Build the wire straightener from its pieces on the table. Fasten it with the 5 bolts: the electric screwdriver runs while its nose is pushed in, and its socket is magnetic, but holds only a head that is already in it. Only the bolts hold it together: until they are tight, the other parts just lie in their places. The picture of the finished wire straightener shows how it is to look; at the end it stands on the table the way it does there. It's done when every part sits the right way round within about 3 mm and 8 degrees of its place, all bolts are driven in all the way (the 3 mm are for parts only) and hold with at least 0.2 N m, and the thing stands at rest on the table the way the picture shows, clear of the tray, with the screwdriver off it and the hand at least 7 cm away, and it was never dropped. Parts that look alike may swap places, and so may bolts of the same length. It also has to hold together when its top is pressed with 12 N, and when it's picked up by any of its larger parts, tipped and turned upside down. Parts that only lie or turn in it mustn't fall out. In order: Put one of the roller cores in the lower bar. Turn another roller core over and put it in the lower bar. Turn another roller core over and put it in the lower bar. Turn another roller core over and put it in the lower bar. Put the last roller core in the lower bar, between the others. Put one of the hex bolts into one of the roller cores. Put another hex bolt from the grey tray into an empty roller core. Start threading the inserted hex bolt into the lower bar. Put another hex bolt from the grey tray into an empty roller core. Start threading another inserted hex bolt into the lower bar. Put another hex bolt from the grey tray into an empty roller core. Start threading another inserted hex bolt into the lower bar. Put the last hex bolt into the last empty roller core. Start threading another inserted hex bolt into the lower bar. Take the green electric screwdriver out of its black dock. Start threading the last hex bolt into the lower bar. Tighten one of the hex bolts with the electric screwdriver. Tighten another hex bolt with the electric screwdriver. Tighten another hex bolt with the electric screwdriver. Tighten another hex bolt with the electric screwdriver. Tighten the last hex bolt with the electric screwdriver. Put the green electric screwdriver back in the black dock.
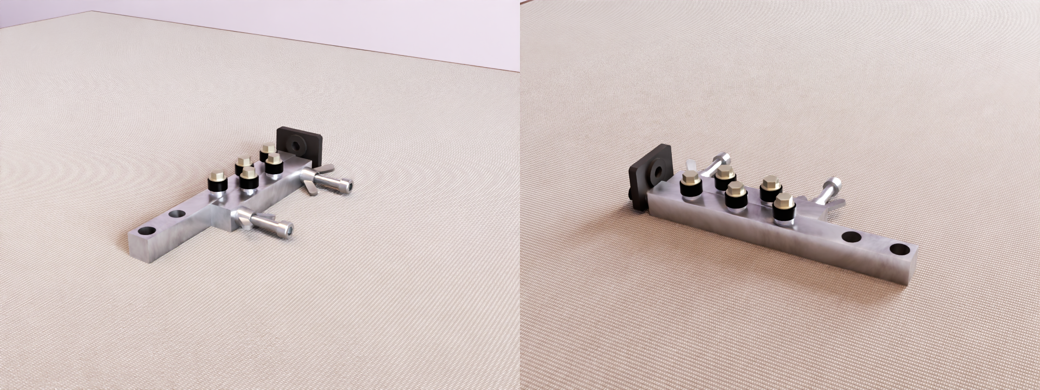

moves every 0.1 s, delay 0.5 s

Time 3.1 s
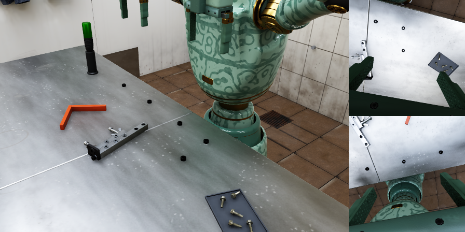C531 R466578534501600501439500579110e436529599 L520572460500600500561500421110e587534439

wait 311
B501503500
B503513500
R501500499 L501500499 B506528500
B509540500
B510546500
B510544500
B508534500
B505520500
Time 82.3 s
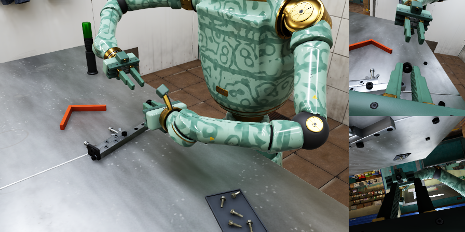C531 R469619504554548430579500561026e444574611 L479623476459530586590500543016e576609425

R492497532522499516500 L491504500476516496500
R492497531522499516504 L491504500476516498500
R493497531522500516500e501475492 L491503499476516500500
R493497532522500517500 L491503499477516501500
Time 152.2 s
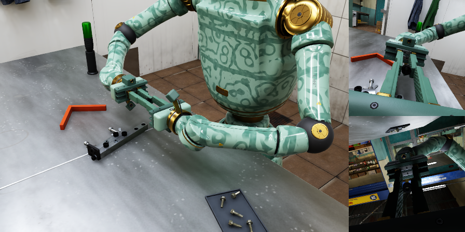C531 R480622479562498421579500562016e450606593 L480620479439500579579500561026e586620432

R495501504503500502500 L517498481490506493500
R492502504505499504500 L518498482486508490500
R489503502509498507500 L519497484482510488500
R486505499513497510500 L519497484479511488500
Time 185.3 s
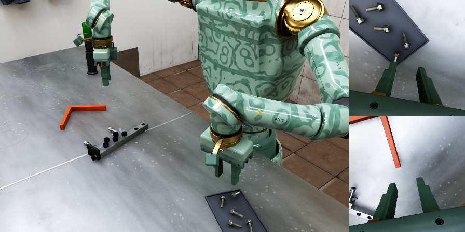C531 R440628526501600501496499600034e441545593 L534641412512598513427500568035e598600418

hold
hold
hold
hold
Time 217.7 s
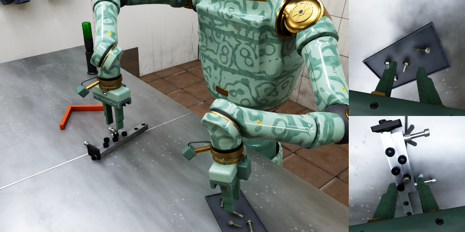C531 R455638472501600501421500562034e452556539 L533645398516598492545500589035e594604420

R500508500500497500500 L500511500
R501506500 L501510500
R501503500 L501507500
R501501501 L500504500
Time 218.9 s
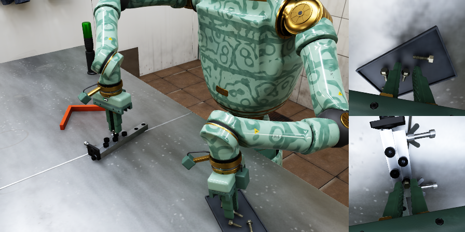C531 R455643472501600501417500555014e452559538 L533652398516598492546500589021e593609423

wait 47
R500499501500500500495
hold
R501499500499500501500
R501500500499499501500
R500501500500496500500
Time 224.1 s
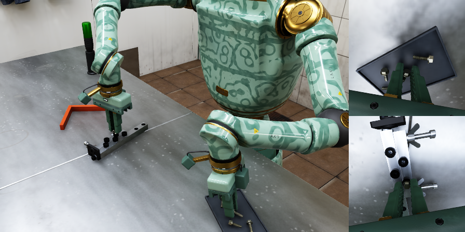C531 R455643472501600501417500555014e452559538 L533652398516598492546500589014e593608423

R500501500500494500500
R500502500500493500497
R500502500500506500500
R501502500500528500500
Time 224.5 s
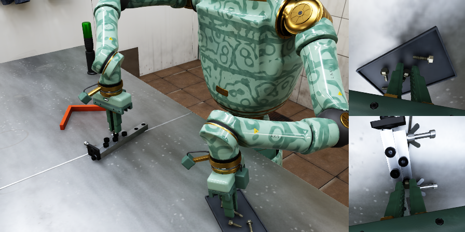C531 R455643472500600501416500555011e452559538 L533652398516598492546500589014e593608423

R501502500500544500500
R501502500500552500500
R500502501499555500500
R500502501499556500500
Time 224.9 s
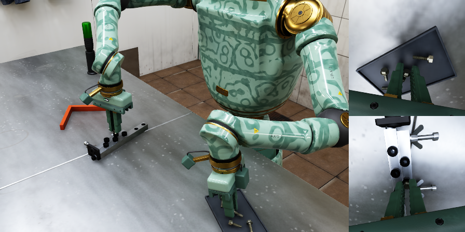C531 R455643472500600501415500553010e452559538 L533652398516598492546500589014e593608423

R500502501500556500500
R500502501500556500500
R501502501500556500500
R501502501500556500500
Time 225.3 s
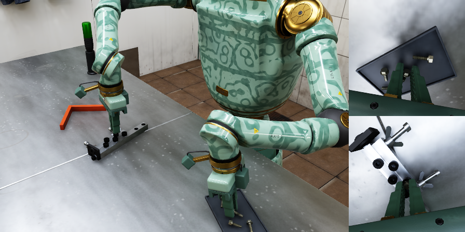C531 R455643472500600501471499596009e452560538 L533652398516598492546500589014e593609423

R501502501500556499500
R501502501500556499500
R501502501500556500500
R501502500500556500500
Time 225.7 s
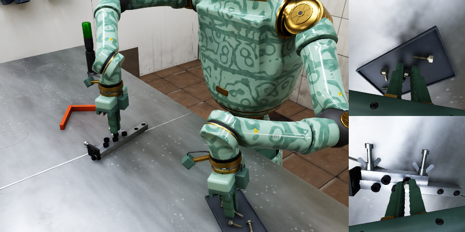C531 R454643472500600501551500586009e452561539 L533652398516598492546500589014e593609423

R501502500500556500500e500502500
R500502501500556500500
R500502501500556500500
R501502501500556499500
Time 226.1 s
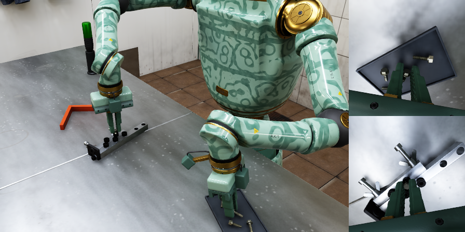C531 R454643472500600500598500521009e452562539 L533652398516598492546500589014e593608423

R501502501500556499500
R501502501500556500500
R501502501500556500500
R501502501500556500500
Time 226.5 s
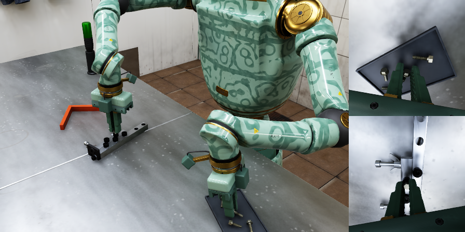C531 R454643472500600501582500442009e451563539 L533652398516598492546500589014e593609423

R501502501500556499500 L501498500
R501502501500556499500 L501496500
R501502501500556499500 L500491501
R501502500500556500500 L499486502500499500500
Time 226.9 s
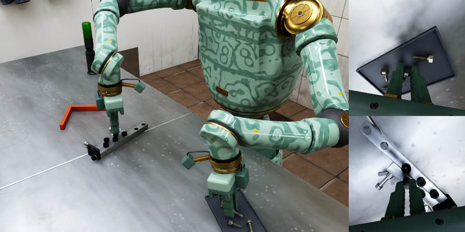C531 R455643472500600500513500401009e451565540 L533652398516598492546500589014e593609423

R501502500500556500500 L495482506500497501500
R501502500500556499500 L489480510501493502500
R501501500500550499500 L482481518502487504500
R501501500500542499500 L475483526502482506500
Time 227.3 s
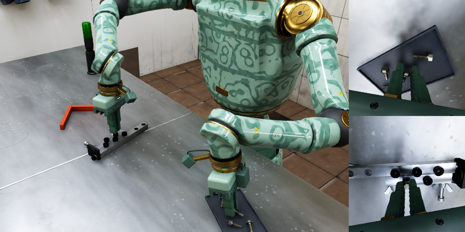C531 R455643472500600500428500430009e450567541 L533649399516598491546500589014e593607422

R501501500499528500500e499514504 L470484532502479507500
R500501500499513500505 L467485536502477508500
R500501500500503499504 L465486538502476508500
L464487538501476508500e475500503
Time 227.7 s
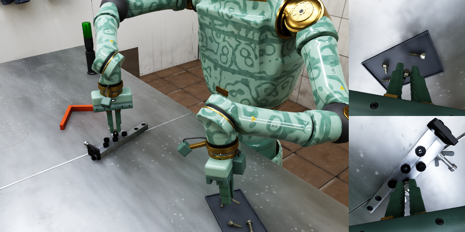C531 R455643472500600501400500492009e450569542 L528642403514599494536501593014e591602419

L464488537500476509500
L465489536498477510500
R501498500 L467490533497480512500
R501495500 L468493532496483515500
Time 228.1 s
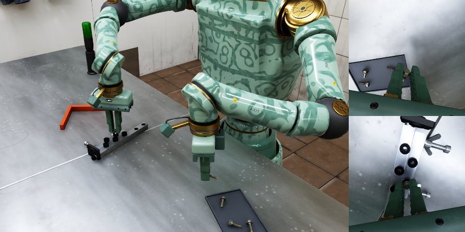C531 R455644472500600501402500517014e450573542 L514636418504600499502501600014e583598417

R498489503499497501500 L470497531494486518500e486521516
R494483508497491501500 L472500530491490520500
R487478516495482500500 L473501529489491522500
R480474524493473499521 L474501529488492522500
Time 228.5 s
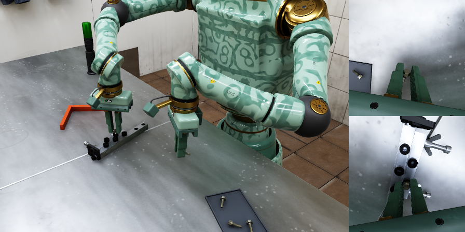C531 R455643472501600501401500517014e450573542 L499631432490599495469501595014e572599420

R474473529492465498500 L474501528487492522500
R469473531491460497540 L472501528487492522500
R469475530491461497536 L472501527486492521500
R472477528493465496500 L473501527485492520500
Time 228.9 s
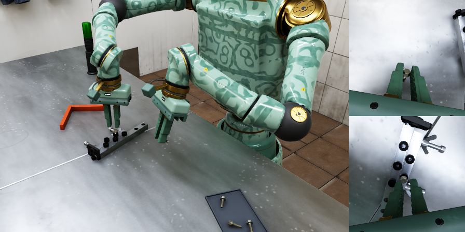C531 R452637475500600497400500503014e446569548 L486631445465591480453501588014e566608427

R479481523495472496500 L474502527485493519500
R487488515497481497500 L476503526485493518500
R493494508498490499500 L480505522487495515500
L485507516490496511500
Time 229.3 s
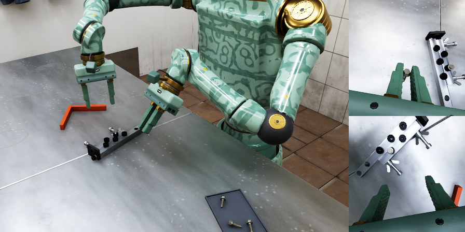C531 R440626488509599485413500450071e439563568 L474631457443571459442501581014e560617439

R500499501 L491508509493498507500
R501499500501500500500 L497508504497499503500
L500506501
hold
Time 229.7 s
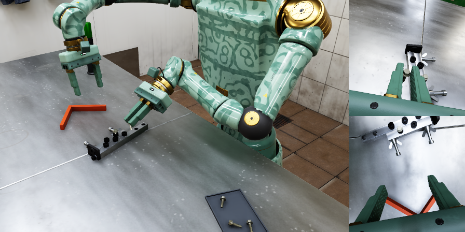C531 R433620495518597484432500426071e438561575 L463632468433544440433500575014e551621451

hold
L500499500499500500500
hold
hold
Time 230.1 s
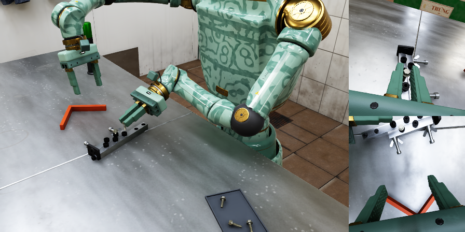C531 R433620495518597484433501426071e438561574 L461636470432536436432500573014e549622454

L501500500
hold
hold
hold
hold
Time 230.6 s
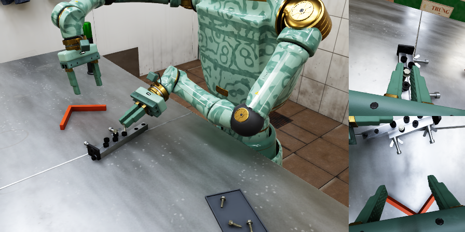C531 R433620495518597484433501426071e438561574 L461636470432536436432501573014e549622454

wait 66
L500499501501500500500
L499500503
L499502504501500499500
L498502503501500499500
L498502503501500499500
L499502503
L500503502
L500503501
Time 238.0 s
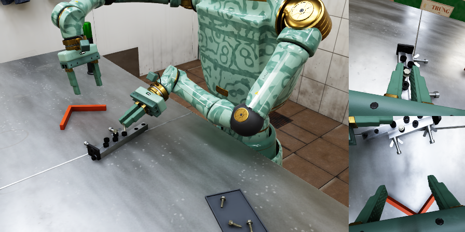C531 R433620495518597484433501426071e438561574 L461636471432537436432500573014e549622455

L500502500
L501502500
L501502500
L501504500
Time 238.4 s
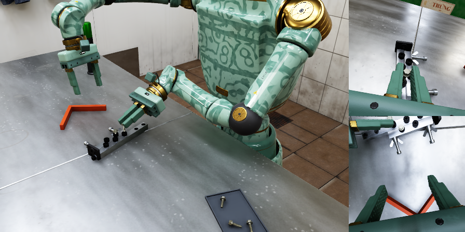C531 R433620495518597484433501426071e438561574 L460638472433538437432500573014e548622456

L500500500500500500500
L501500500501500499500
hold
hold
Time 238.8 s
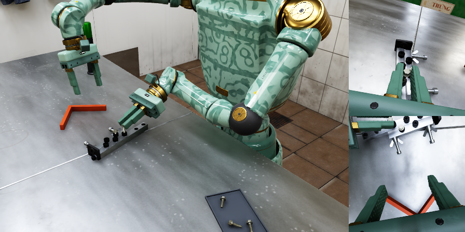C531 R433620495518597484433501426071e438561574 L460638472432538437432500573014e548622456

hold
hold
hold
hold
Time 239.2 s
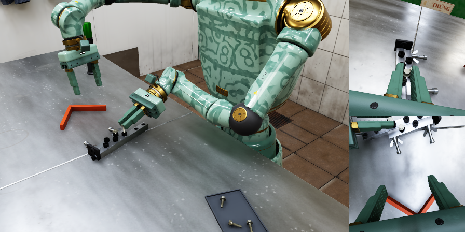C531 R433620495518597484433501426071e438561574 L460638472433538437432500573014e548622456

L500500499
hold
hold
L501501500
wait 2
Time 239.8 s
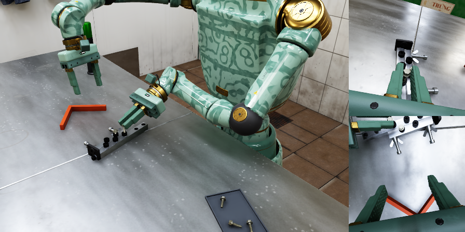C531 R433620495518597484433501426071e438561574 L460638472432538437432500573014e548622456

hold
L500501501
hold
hold
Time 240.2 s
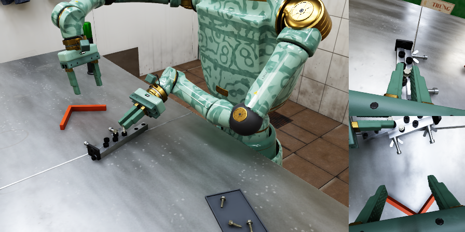C531 R433620495518597484433501426071e438561574 L460638472432538437432500573014e548622456

L500501500
L500502500
L501504500
L501506500
